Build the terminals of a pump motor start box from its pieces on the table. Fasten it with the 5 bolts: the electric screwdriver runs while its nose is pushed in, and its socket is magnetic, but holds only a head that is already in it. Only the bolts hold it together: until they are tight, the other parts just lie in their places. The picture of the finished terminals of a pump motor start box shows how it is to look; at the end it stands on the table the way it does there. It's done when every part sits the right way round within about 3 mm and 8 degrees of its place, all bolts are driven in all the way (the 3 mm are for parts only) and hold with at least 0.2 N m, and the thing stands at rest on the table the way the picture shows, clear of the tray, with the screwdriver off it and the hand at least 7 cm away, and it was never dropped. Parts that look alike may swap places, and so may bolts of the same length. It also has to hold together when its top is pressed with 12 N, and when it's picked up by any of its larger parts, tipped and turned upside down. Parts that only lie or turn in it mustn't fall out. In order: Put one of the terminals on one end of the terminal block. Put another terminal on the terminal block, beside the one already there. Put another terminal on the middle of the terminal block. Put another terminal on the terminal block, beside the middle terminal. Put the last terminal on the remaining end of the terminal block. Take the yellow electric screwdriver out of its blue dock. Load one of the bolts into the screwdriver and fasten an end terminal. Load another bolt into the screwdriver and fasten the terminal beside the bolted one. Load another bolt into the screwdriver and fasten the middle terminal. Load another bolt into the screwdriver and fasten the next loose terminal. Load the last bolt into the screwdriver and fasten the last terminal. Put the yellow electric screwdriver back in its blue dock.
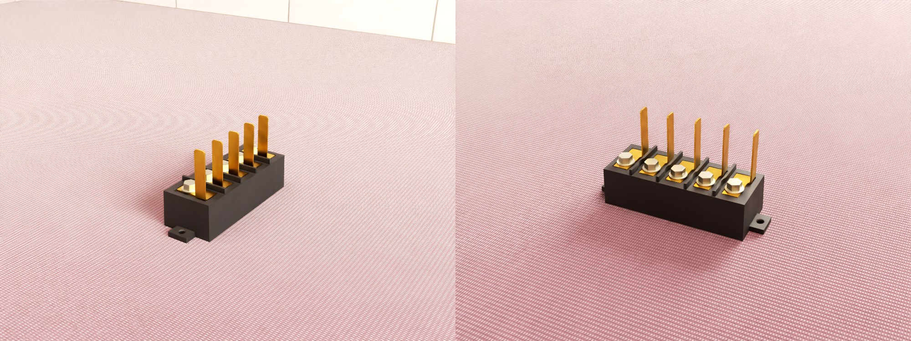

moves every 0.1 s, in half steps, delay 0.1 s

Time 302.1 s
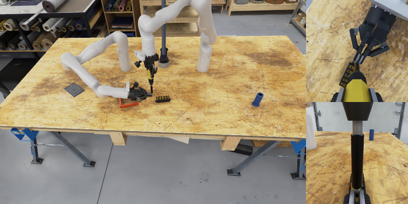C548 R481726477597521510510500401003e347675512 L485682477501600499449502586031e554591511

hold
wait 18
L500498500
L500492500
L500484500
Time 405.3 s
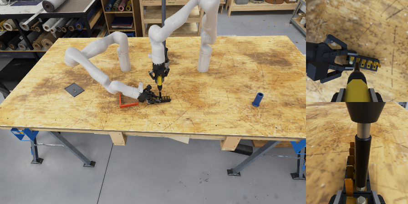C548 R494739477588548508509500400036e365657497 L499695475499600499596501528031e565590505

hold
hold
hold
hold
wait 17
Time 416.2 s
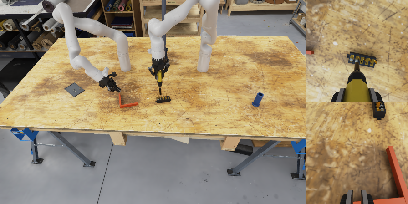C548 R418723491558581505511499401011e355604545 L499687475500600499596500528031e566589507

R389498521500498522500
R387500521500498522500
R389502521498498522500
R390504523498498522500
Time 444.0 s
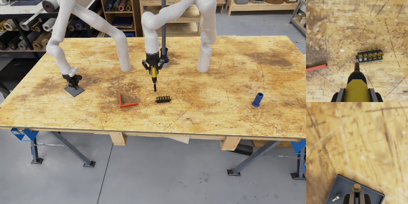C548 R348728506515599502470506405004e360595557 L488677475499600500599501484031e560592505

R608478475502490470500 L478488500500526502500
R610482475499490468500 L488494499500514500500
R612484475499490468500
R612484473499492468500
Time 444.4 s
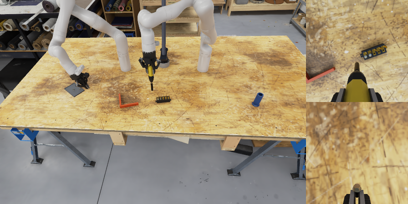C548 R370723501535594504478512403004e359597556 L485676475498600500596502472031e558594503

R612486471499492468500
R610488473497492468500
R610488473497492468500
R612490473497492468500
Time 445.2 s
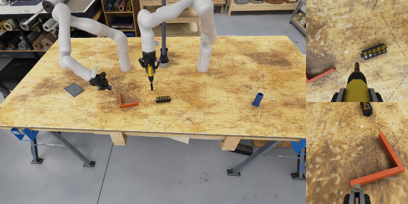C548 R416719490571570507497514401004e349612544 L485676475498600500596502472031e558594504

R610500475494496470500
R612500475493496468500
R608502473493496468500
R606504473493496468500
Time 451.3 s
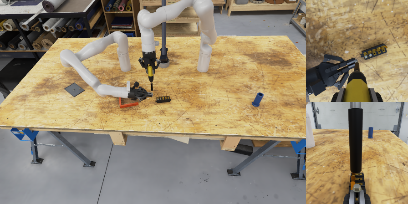C548 R482726476597524509509501400004e349668510 L485676475498600500596502472031e558594504

L500512498500498500500
L500520498500496500500
L498522498
L500518500500498500500
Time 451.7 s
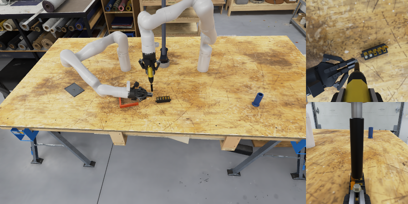C548 R482726476597524509509501400004e349668510 L485679475498600500596502474031e558595503

R500498500 L500508498
L500504500
L500504500500498500500
L500504500500494500500
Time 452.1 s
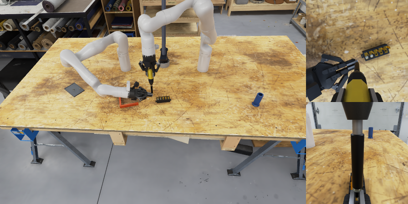C548 R482726476597524509509501400004e349667510 L484682475498600500597502474031e558595502

L500502500500492500500
hold
hold
L500498500500514500500
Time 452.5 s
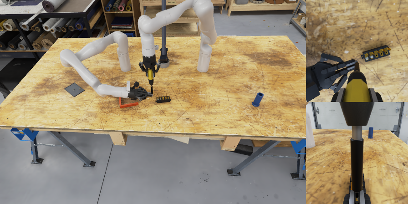C548 R482726476597524509509501400004e349667510 L485683475498600500598502478031e558595502

L500498500500524502500
L500498500500520502500
L500498500500512500500
hold
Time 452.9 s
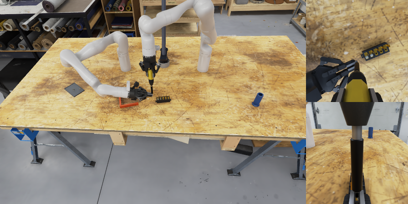C548 R482726476597524509509501400004e349667510 L485683475497600500594502466031e558596502

L500498500500502500500
hold
hold
hold
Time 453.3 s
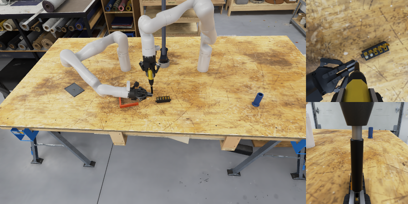C548 R482726476597524509509501400004e349667510 L484683475498600500593502465031e558596501

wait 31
R500502500500500500514
R500502500500500500508
hold
hold
hold
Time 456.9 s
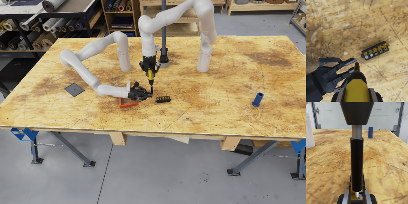C548 R482726476597524509509501400014e349668510 L484683475498600500593502465031e558596501

L506496500
R500500500500500500540 L516496499
L534498499
R502504500500500502500 L548502500
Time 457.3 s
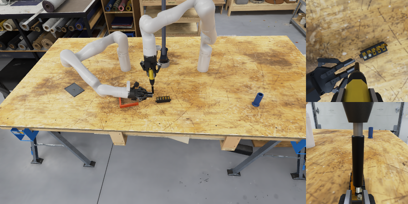C548 R482726476597524509509501400026e349668510 L488682475498600500593502464031e561594502

R506512500499500510500 L562502501
R510520501499500516500 L564502503
R518526503498500524500 L555510506e542476519
R524532502498500528500 L538520503
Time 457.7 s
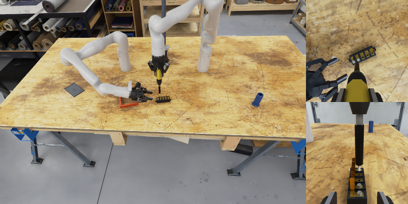C548 R484730476594534509509501400054e353661506 L500684475497600500593503464031e572589505

R530530504496500524500 L522526500
R530532504497500516500 L510526501
R534526503499500508500 L504520500
R537522505 L500512498
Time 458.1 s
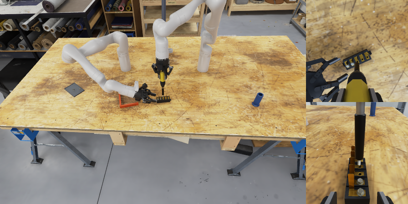C548 R490736477589546508509501400054e362654500 L503690476498600500593502464031e573589505

R534518503 L500504498
R528516502
R520510500
R512506501 L500498500
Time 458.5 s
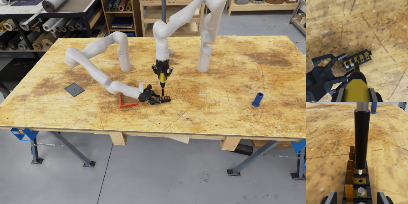C548 R496739477588546508509501400054e366658496 L503690475498600500593502465031e573589504

hold
hold
R500500500500500500460
R500500500500500500460
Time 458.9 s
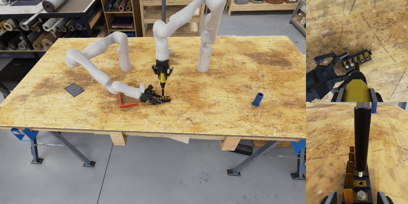C548 R497739477588546508509501400054e366658495 L503690475498600500593502465031e573589504

R500500500500500500460
R500500500500500500462
hold
hold
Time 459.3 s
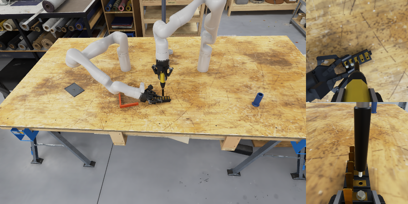C548 R497739477588546508509501400036e366658495 L503690475498600500593502465031e573589504

R498502500
R498502500500500502500
hold
R498504500500500504500
hold
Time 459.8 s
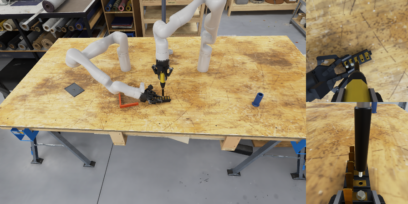C548 R497739477588546508509501400036e366658495 L503690475498600500593502465031e573589504

R498506500
hold
hold
hold
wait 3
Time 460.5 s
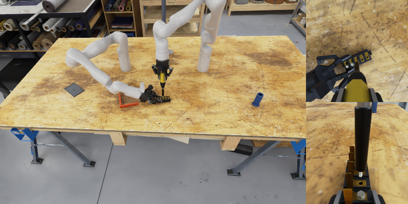C548 R497739477588546508509500400036e367658495 L503690475498600500593502465031e573589504

hold
hold
hold
hold
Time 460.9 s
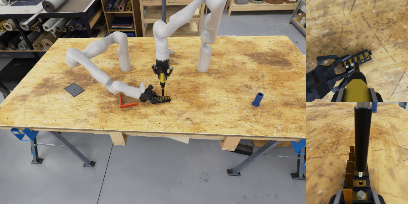C548 R497739477588547508509500400036e367658495 L503690475498600500593502465031e573589504

hold
hold
hold
hold
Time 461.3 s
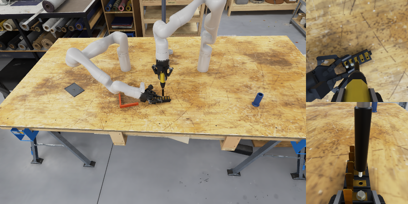C548 R497739477588547508509500400036e367657495 L503690475498600500593502465031e573589504

hold
hold
hold
hold
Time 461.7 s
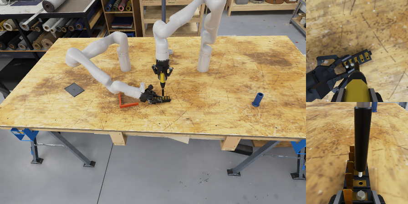C548 R497739477588547508509500400036e367657495 L503690475498600500593502465031e573589504

hold
hold
hold
hold
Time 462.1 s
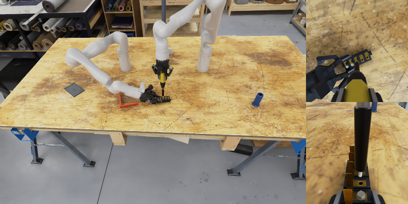C548 R497739477588547508509500400036e367657495 L503690475498600500593502465031e573589504

hold
hold
hold
hold
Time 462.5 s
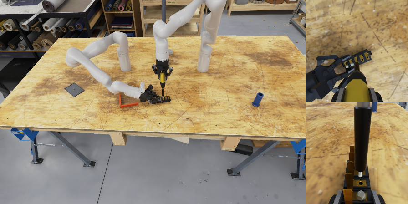C548 R497739477588547508509500400036e367657495 L503690475498600500593502465031e573589504

hold
hold
hold
hold
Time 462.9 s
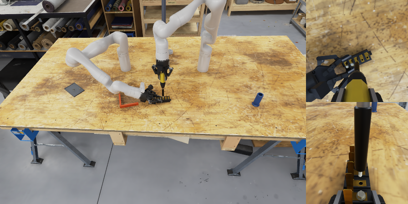C548 R497739477588547508509500400036e367657495 L503690475498600500593502465031e573589504

hold
hold
hold
hold
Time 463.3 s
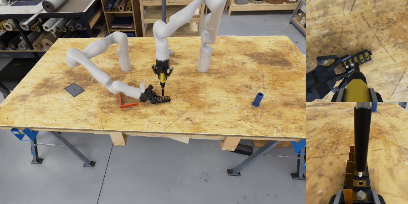C548 R497739477588547508509500400036e367657495 L503690475498600500593502465031e573589504

hold
hold
hold
hold
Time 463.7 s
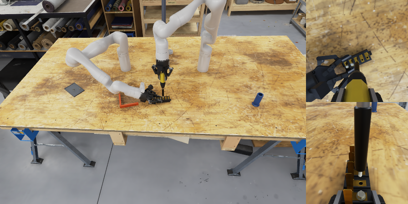C548 R497739477588547508509500400036e367657495 L503690475498600500593502465031e573589504

hold
hold
hold
hold
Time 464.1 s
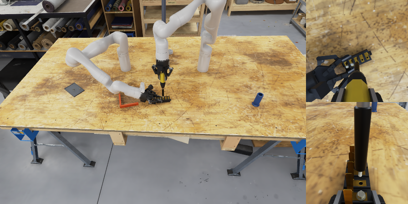C548 R497739477588547508509500400036e367657495 L503690475498600500593502465031e573589504

hold
hold
hold
hold
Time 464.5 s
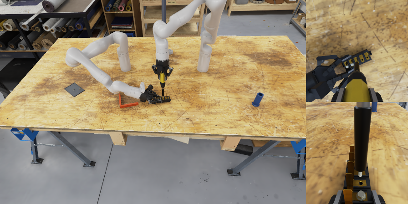C548 R497739477588547508509500400036e367657495 L503690475498600500593502465031e573589504

hold
hold
hold
hold
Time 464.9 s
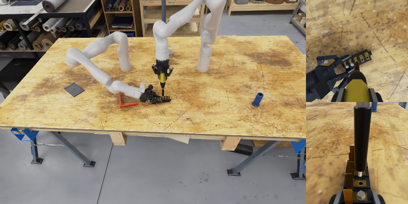C548 R497739477588547508509500400036e367657495 L503690475498600500593502465031e573589504

hold
hold
hold
hold
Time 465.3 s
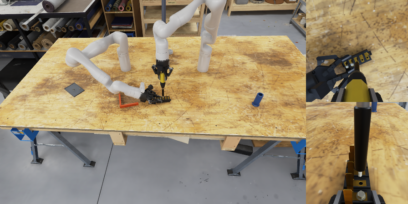C548 R497739477588547508509500400036e367657495 L503690475498600500593502465031e573589504

hold
hold
hold
hold
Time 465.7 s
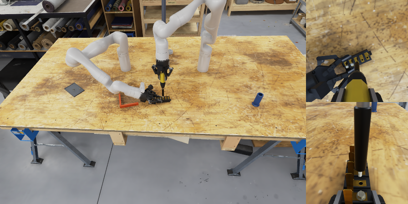C548 R497739477588547508509500400036e367657495 L503690475498600500593502465031e573589504

hold
hold
hold
L500502500
